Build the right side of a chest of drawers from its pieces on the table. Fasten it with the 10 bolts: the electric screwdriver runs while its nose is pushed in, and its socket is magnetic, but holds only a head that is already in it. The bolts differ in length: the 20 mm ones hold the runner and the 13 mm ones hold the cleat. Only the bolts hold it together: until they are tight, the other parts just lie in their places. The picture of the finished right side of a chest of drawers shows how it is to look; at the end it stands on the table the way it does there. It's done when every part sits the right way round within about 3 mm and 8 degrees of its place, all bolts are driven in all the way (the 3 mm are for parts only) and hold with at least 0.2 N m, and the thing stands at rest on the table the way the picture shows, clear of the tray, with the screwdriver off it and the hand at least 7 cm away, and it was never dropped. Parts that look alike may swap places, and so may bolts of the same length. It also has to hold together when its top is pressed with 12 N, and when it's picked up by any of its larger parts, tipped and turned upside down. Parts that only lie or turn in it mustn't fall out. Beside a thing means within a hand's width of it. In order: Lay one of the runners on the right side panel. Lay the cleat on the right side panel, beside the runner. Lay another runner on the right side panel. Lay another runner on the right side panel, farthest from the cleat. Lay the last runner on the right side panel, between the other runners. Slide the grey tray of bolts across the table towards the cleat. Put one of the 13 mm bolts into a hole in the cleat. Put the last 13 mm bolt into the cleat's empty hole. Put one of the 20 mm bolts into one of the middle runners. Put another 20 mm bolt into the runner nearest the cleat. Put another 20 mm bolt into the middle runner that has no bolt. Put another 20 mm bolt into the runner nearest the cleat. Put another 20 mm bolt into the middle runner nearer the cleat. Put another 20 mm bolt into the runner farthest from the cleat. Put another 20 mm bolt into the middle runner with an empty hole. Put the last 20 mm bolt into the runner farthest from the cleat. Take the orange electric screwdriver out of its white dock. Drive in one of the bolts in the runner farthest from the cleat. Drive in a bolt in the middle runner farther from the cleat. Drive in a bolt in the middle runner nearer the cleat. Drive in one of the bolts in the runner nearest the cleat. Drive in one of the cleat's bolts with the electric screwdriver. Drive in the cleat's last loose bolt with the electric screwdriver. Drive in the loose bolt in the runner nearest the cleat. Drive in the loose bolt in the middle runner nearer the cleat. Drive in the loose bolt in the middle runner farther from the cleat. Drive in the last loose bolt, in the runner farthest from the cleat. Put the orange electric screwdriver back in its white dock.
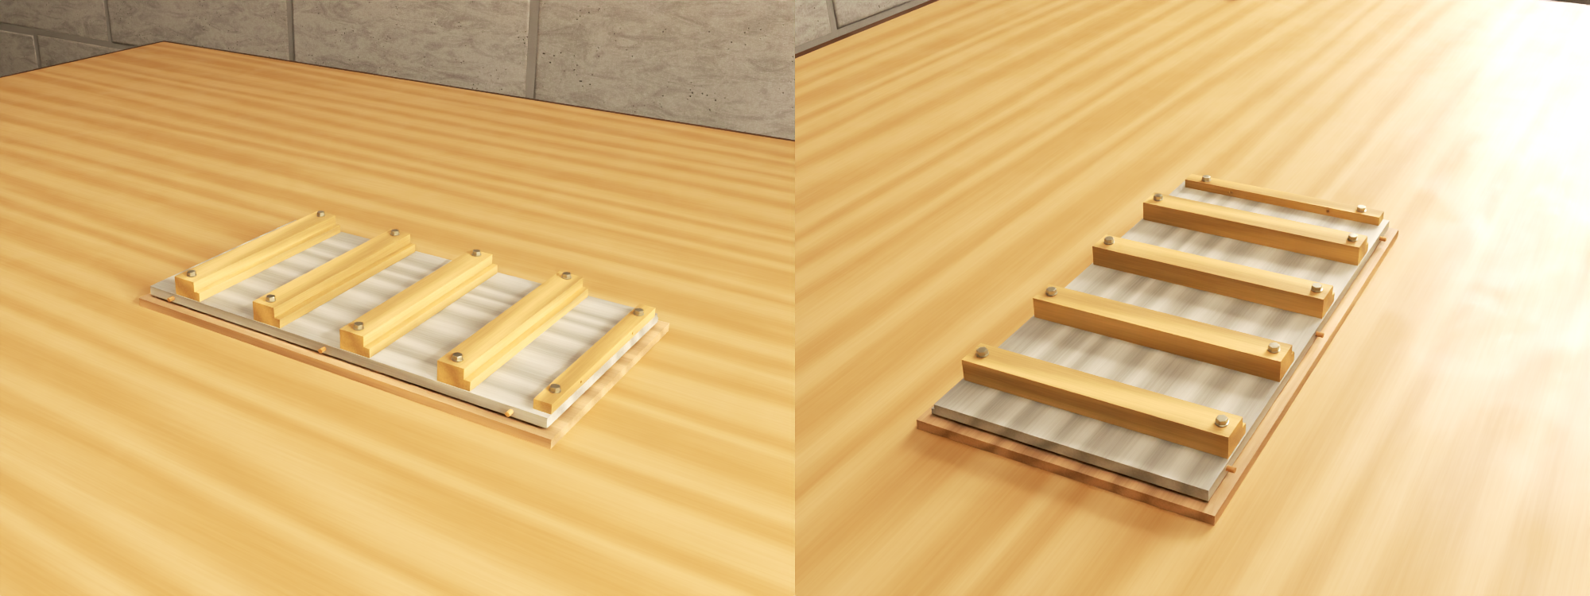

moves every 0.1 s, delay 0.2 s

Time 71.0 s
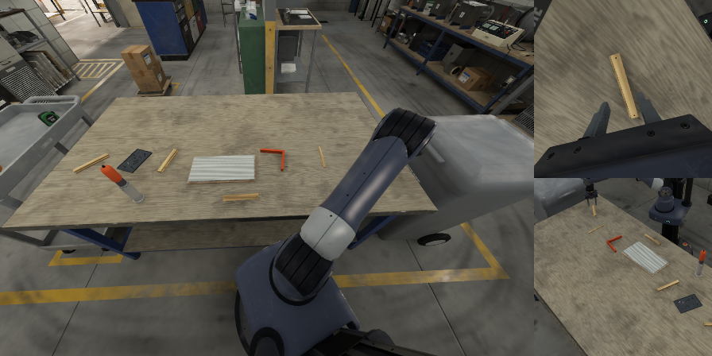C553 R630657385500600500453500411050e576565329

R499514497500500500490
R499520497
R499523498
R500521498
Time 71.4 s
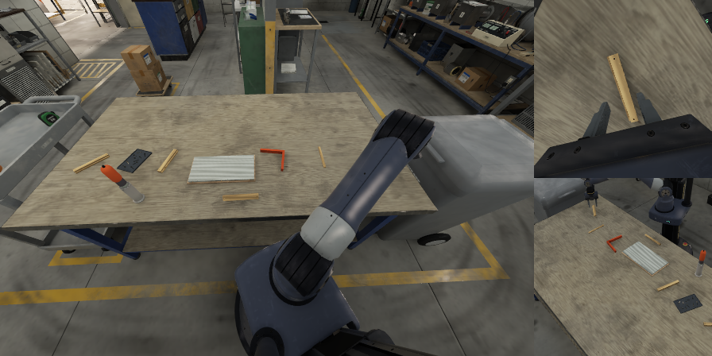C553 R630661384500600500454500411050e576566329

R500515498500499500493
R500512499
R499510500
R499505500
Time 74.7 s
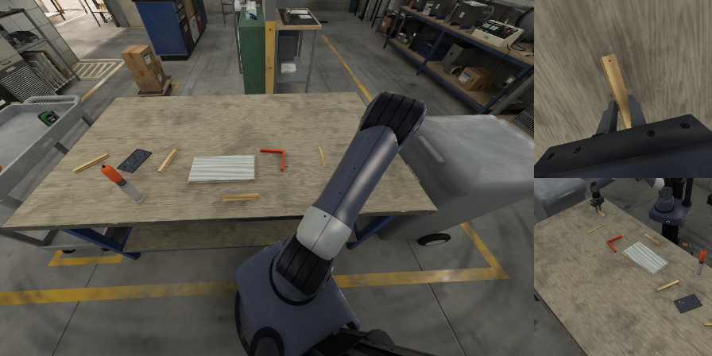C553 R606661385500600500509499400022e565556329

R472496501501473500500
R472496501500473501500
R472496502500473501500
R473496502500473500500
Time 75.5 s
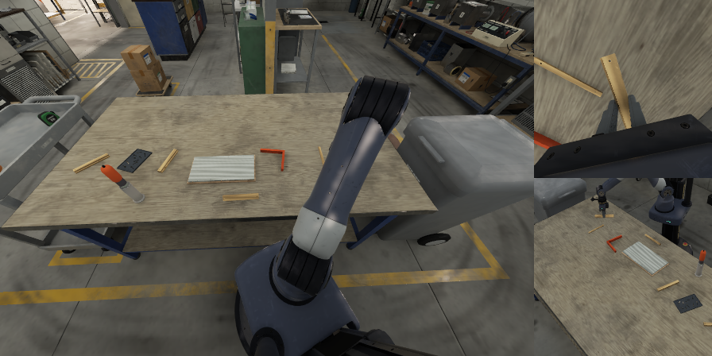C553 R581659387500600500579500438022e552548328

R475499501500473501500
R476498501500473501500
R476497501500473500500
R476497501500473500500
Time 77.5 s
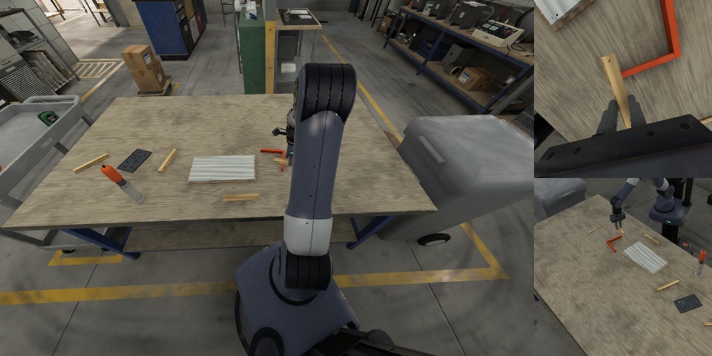C553 R528656390500600499513501599022e526542327

R475499502500473501500
R475499501501473500500
R474500500501473500500
R473501500500473501500
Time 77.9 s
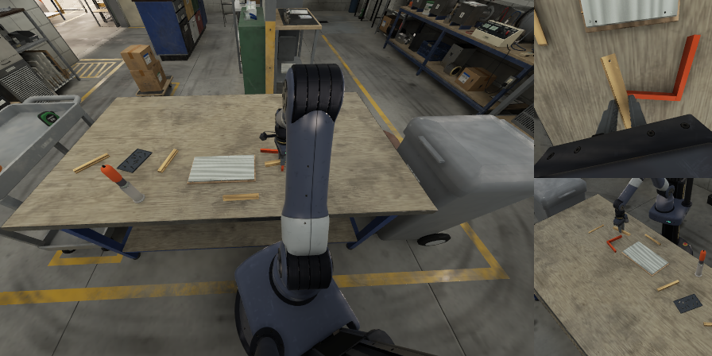C553 R517656391500600499471501596022e521542328

R472501502500473501500
R471501502500473500500
R471500502500473500500
R470501501500473500500
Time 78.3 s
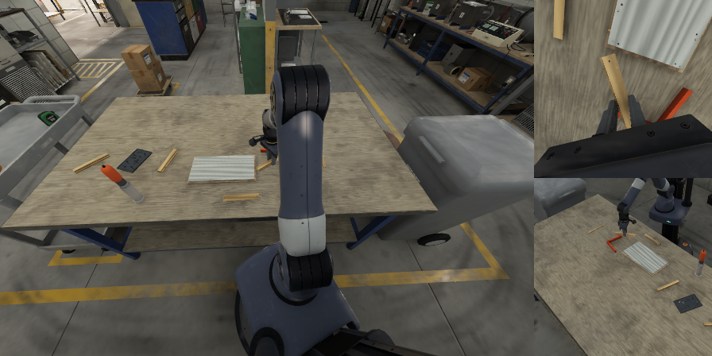C553 R502659389500600499436500577022e512545326

R469501501500473500500
R467502502500474501500
R465502503500474501500
R463501503500474500500
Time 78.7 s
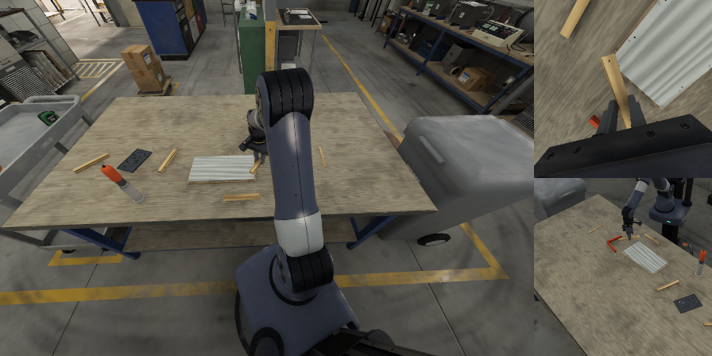C553 R488660390501600499410501544022e505547327

R463501502501475500500
R467506501501479501500
R474511501500484501500
R486514501
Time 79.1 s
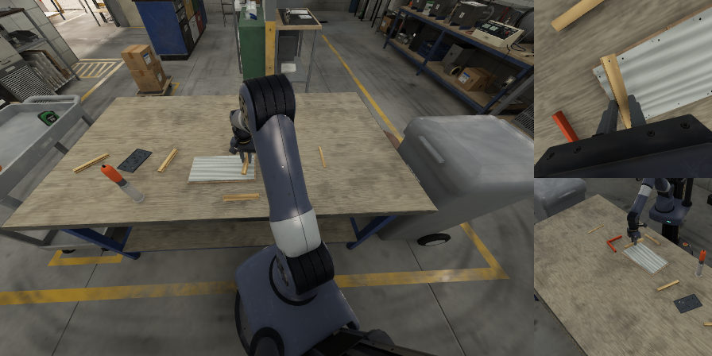C553 R472661391501600500400501508022e497551329

R495513500500498500500
R500508499
hold
hold
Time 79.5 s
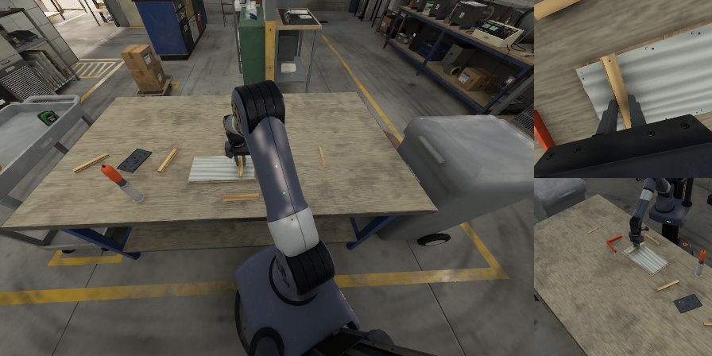C553 R466667392501600499400501497022e493555332

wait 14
R501501501501499500500
R501502503501498501500
R501503502
R502503501
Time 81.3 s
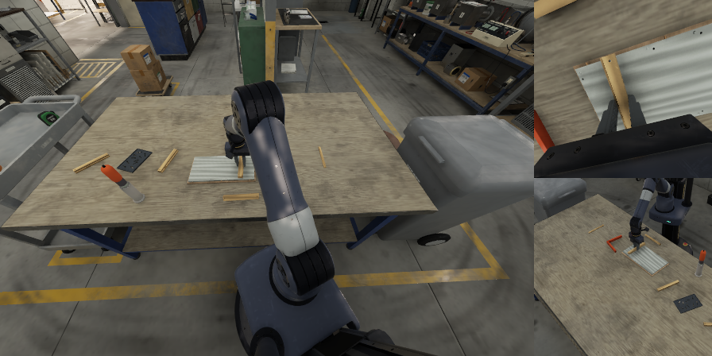C553 R467667392501600500400501496022e493555332

R501502500
R501502499
R501502499
R501502499
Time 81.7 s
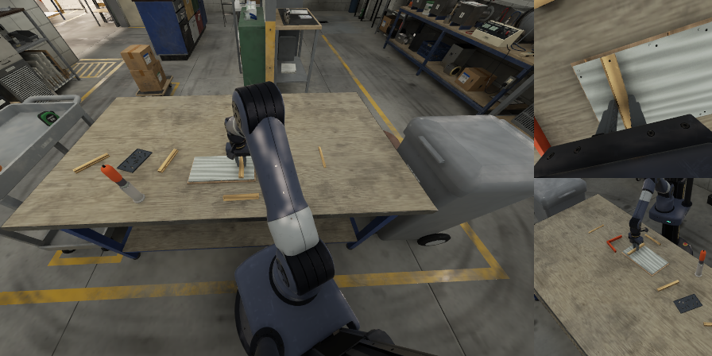C553 R467669393500600500400500495022e493556333

R500501499
R500502499
R501502500
R501502500
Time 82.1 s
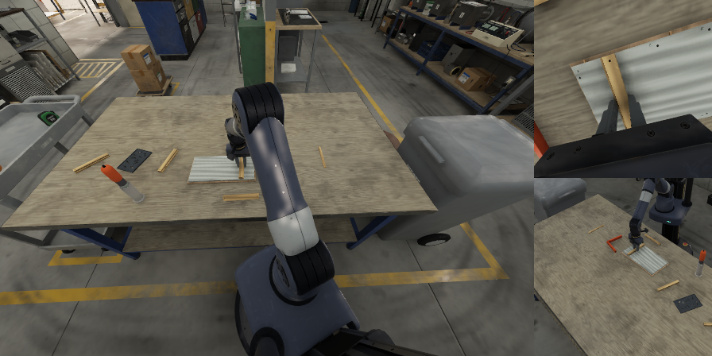C553 R467670393500600500400500495022e493557333

R501502500
R501502500
hold
R500502500
hold
hold
R500501500
R501501500
hold
R501502500
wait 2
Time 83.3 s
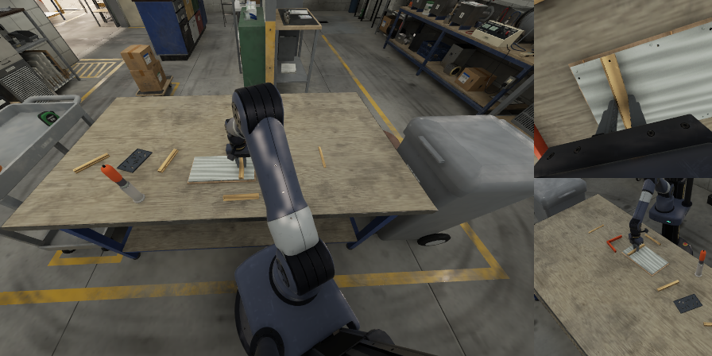C553 R467670393500600500400500495021e493557334

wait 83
R501502499500500500514
R501501499500500500505
hold
R500499500
R500499500501500500509
R500498499
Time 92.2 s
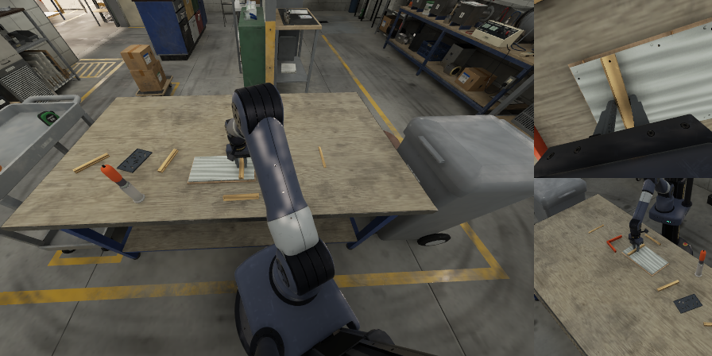C553 R467671393500600500400500495026e493557334

R501497499
R502490500
R503482500
R513480501500506500500
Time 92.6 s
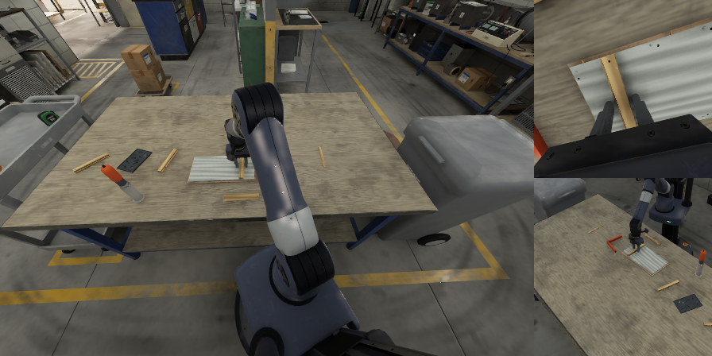C553 R467670393500600501400500495035e493557333

R525483502499514500500
R533488505500520500505
R535493506500524500503
R534495506500526500500
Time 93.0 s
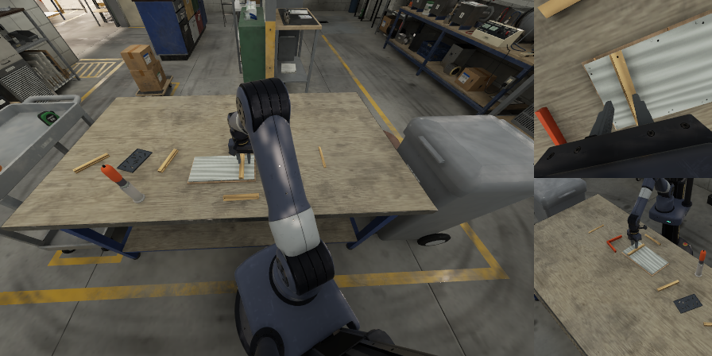C553 R472663394500600500400500505035e497553331

R533495505500526500500
R531495504500526500500
R529495504500526500500
R529495505500527500500
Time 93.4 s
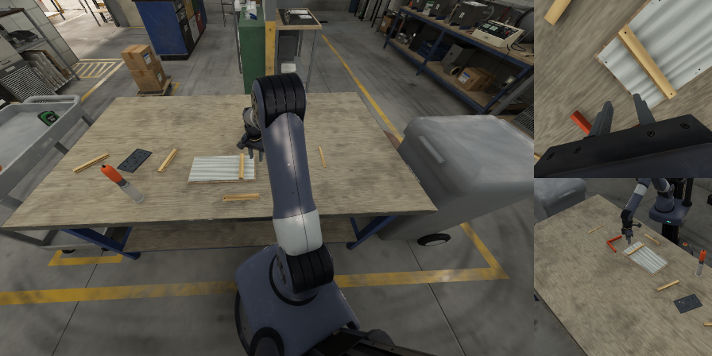C553 R487660396500600500409500542038e504551331

R528495505500527500503
R528495505500527500500
R528496505500527500500
R527497505500527500500
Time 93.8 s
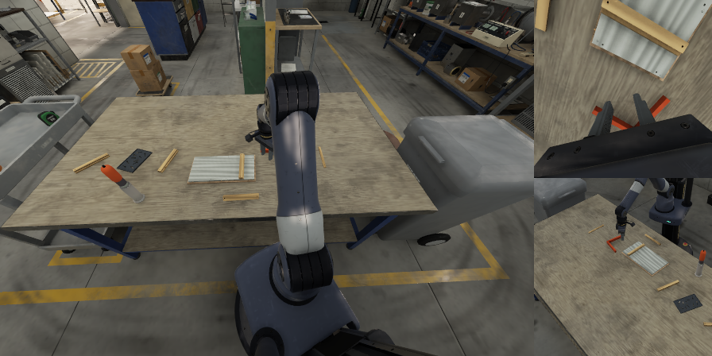C553 R499658398500600500433500574040e510550331

R526498504500526500500
R526498503500526499500
R527498503500527499500
R526499503500527500505
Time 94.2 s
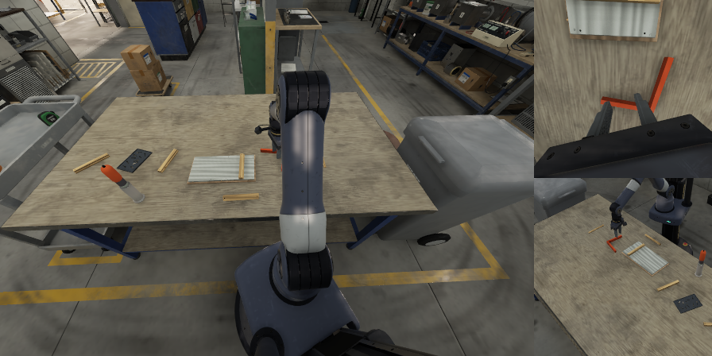C553 R511657401500600500468500595041e515550331

R526500504500527500503
R525500504500527500500
R524499504500527500500
R525499503500528500500
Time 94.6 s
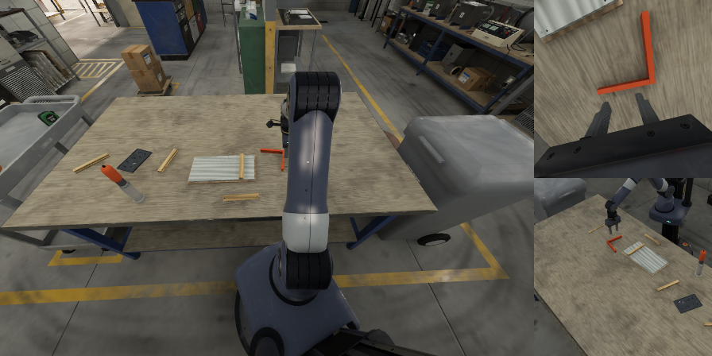C553 R523657402500600500509500600046e521551332

R525500503500527500500
R527501504500527500500
R529501505500527500500
R528501505500527500505
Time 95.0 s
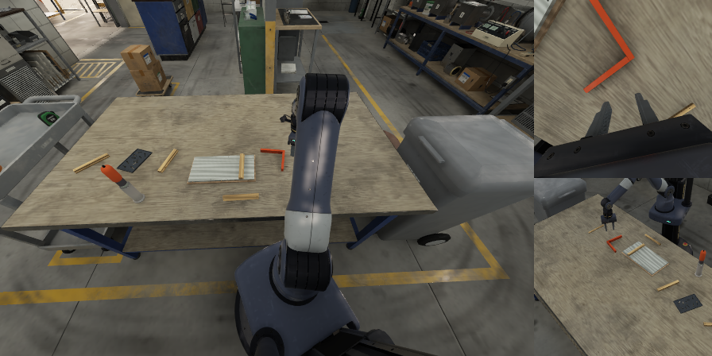C553 R536655407500600500548500588044e530550337

R527502504500526500503
R528501505500526500500
R530501506500527499500
R532501505500526499500
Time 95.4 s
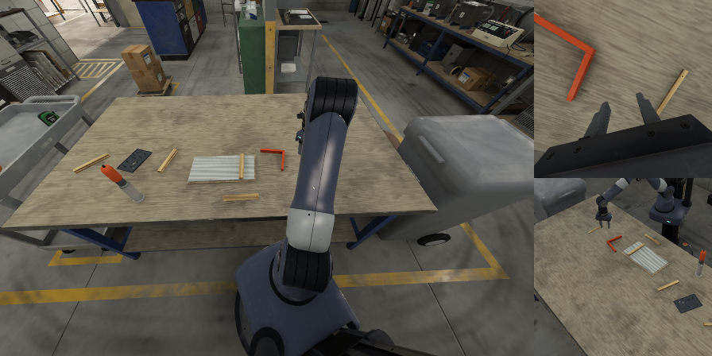C553 R548656409499600499579501562047e536553339

R534501505500526500500
R534502505500524500500
R532502505500521500503
R527502504500516500500
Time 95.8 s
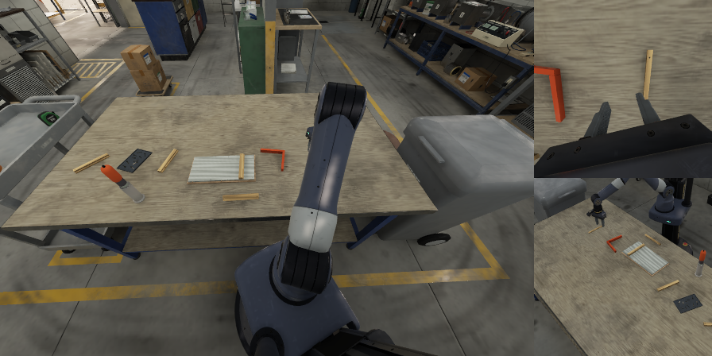C553 R563656412500600499597501526047e543557341

R520501503500511500500
R510500501501505499500
hold
R499499499500500500500
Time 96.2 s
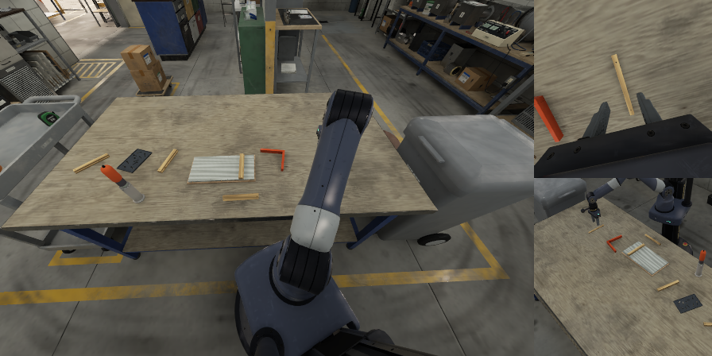C553 R574658414499600499600501501050e548562343

hold
hold
R500500499
hold
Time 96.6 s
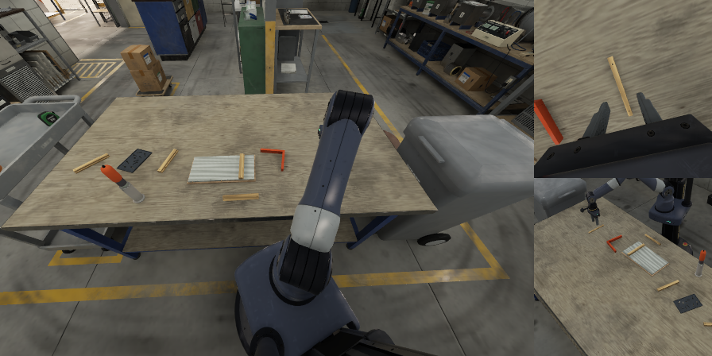C553 R575658414500600499600500500050e549562343

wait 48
R499499500500498501503
R497500501501494504500
R494501502501489508497
R492502503502484511500
R492502505505480514496
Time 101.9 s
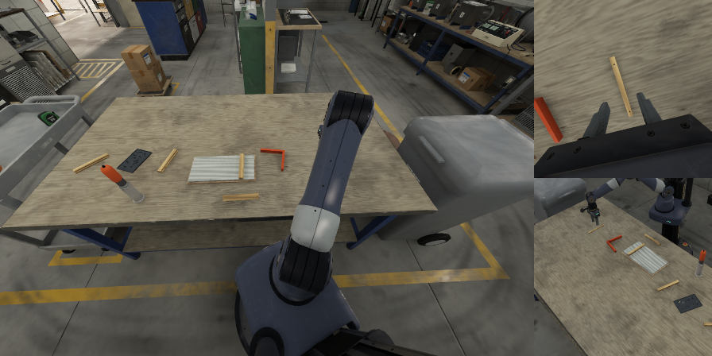C553 R574658415497600500600503504050e549562343

R492501504507478515506
R491500504509477515500
R491499504511478514500
R490500504513479514500
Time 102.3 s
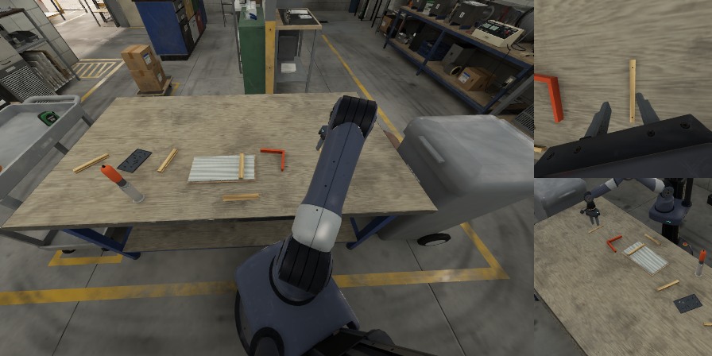C553 R571659416477597502592521533046e554566345

R491499505515479514500
R492498505516480513496
R491498505518481512500
R491498505519482511496
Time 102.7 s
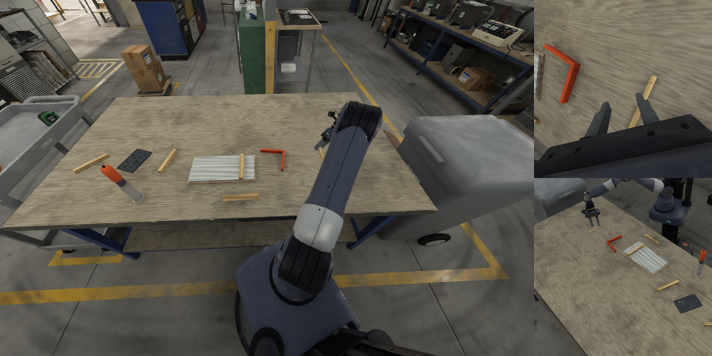C553 R567659419456589509571529564046e559570345

R491499505521483510500
R492500505521485509500
R493503505520488508500
R493508505515491505500
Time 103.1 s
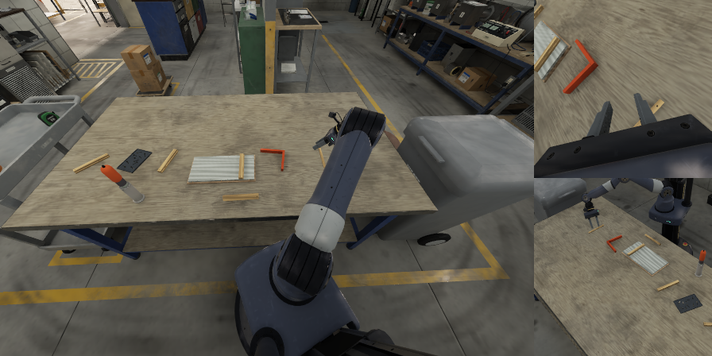C553 R563658421438576518546517587041e563574345

R496513502507496502500
R498512500502499501503
R500506499
hold
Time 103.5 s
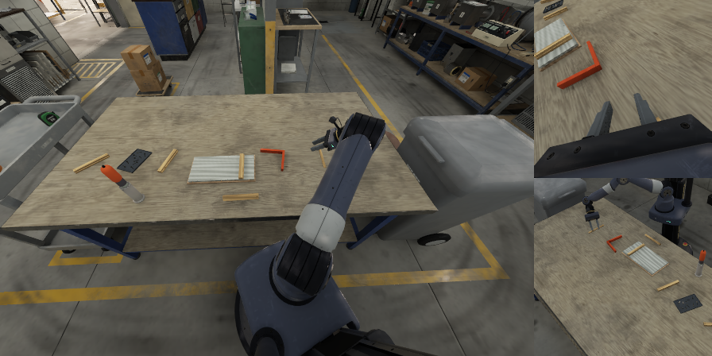C553 R560662424429567524533500595041e565579346

R500499500500500499496
hold
R499499499500500500500
hold
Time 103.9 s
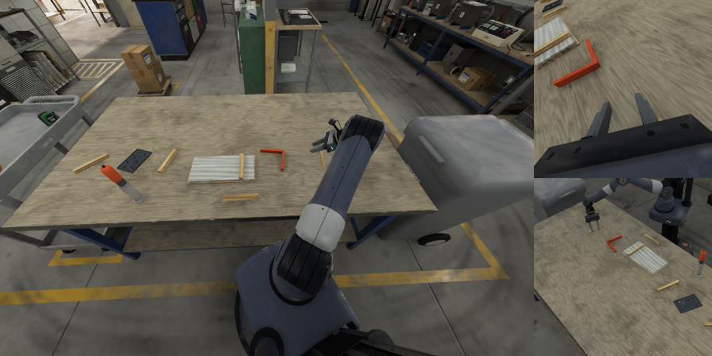C553 R561664424429567524533500595044e566581347

hold
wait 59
R500497499500500500503
R501491498499501500500
R502489497495503498495
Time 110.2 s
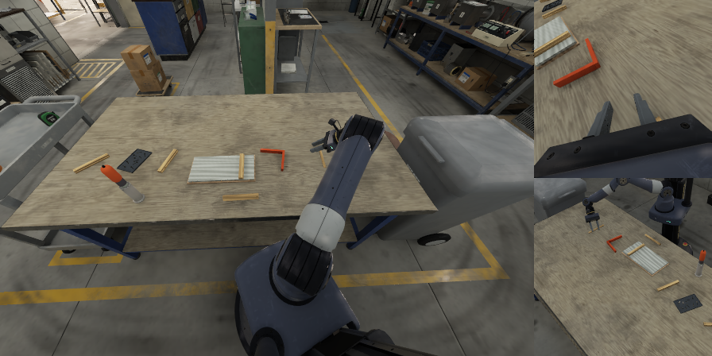C553 R560664423429567524533500595040e566580347

R503493495489507496500
R505497495483511494500
R506499494480513492500
R507500494480514491500
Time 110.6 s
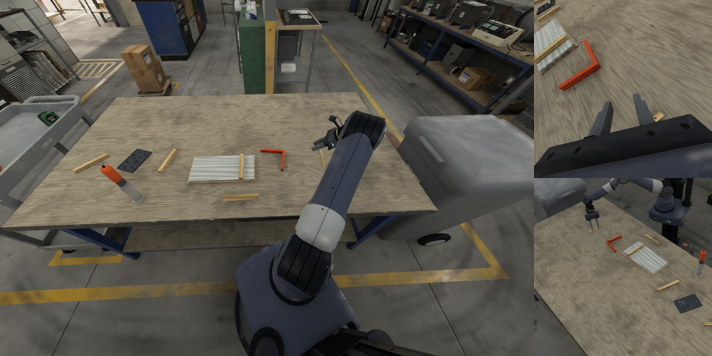C553 R562661422434572521540510591038e564577346

R508500494482516490500
R508501494483517489503
R506500495484518488500
R506499495485519487495
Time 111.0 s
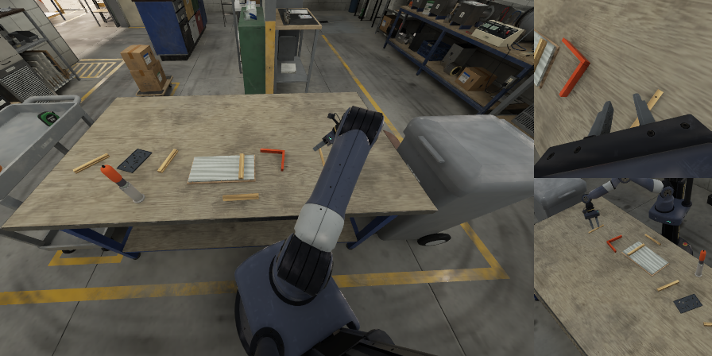C553 R565661420448585512561527574039e561574346

R507500494487519487500
R507501494488520487495
R508500494490521486500
R507499494492521485500
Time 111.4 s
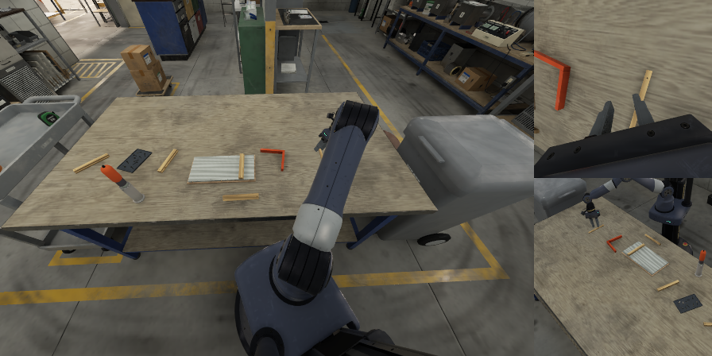C553 R568661418468595505584527547036e556570346

R508498495494521485500
R509502495496520486495
R510508495498517488500
R508513496499512492496
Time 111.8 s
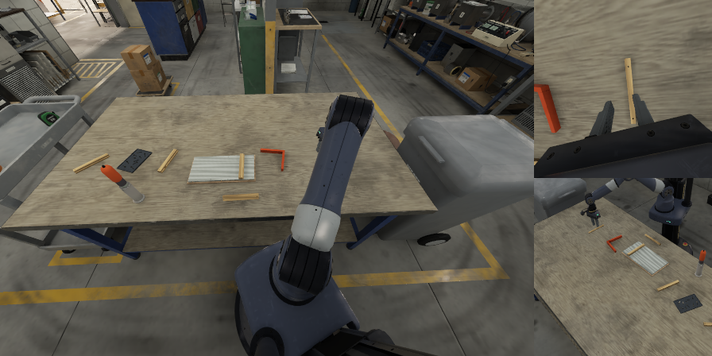C553 R572662416490599500598510516032e551566345

R504517498500505496500
R502519499
R500516499
R500511499500500500500
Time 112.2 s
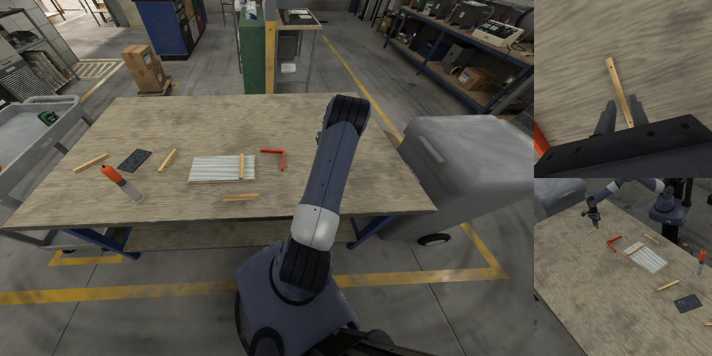C553 R575668415500600500600500501027e550566346

R500505499
R500501499500500500503
hold
R499499499500500500496
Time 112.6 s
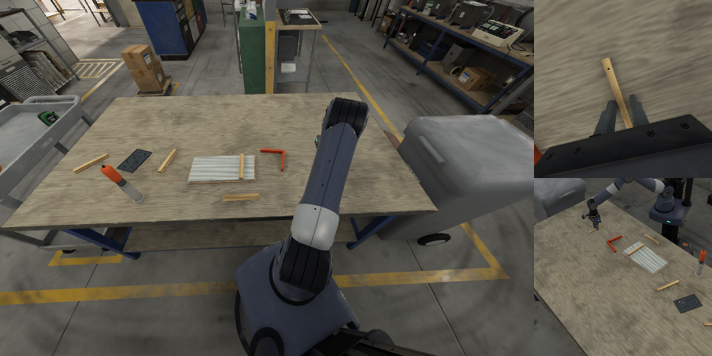C553 R575672415500600500600500501027e550569347

hold
hold
hold
hold
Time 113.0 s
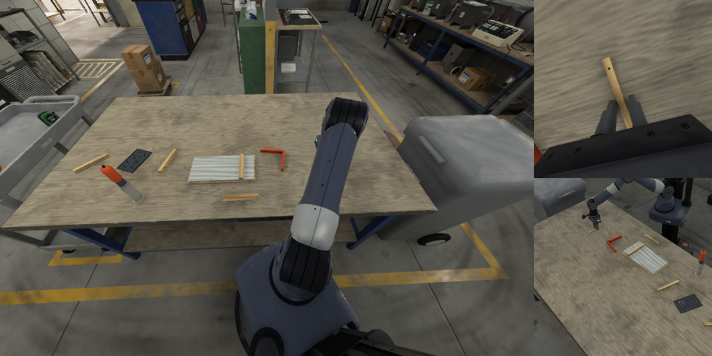C553 R575672415500600500600500501024e550569347

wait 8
R500499499500500500476
hold
hold
hold
R500497500
R500489500
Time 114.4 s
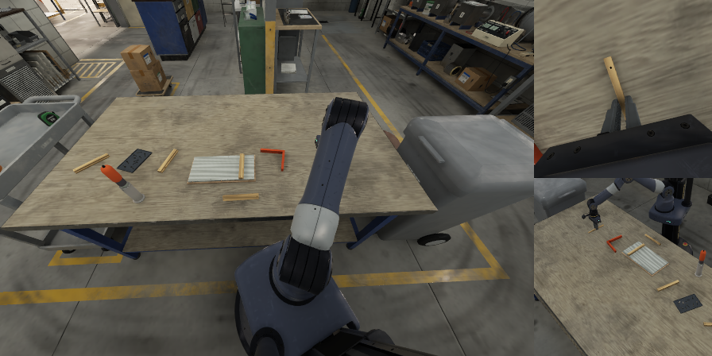C553 R575672414500600500600500501011e550568347

R495482499
R481479496
R466480492
R456483490
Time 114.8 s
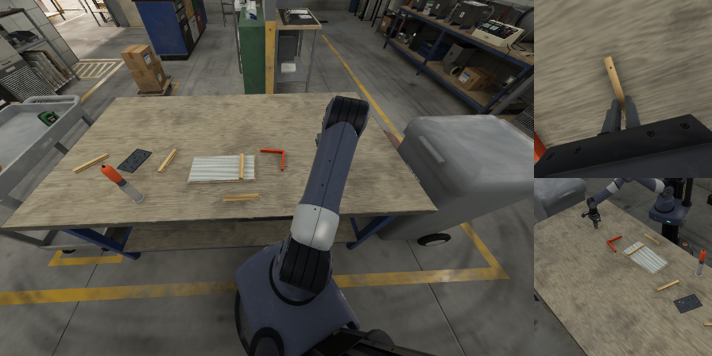C553 R574668415500600500600500501010e549566346

R452487489
R450490489500499500500
R451491489
R450492490
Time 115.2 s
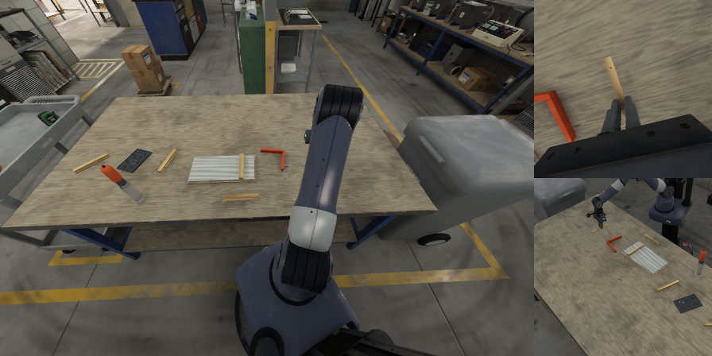C553 R557661411500600500600500501010e540557342

R451494491500499501500
R449495491
R449496490
R452497489
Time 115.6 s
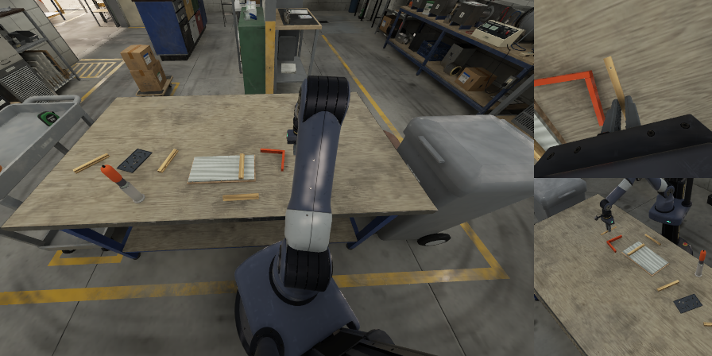C553 R535658407501600500600499503010e529551338

R451499488
R451500487500499501500
R448501487
R448501487499499500500
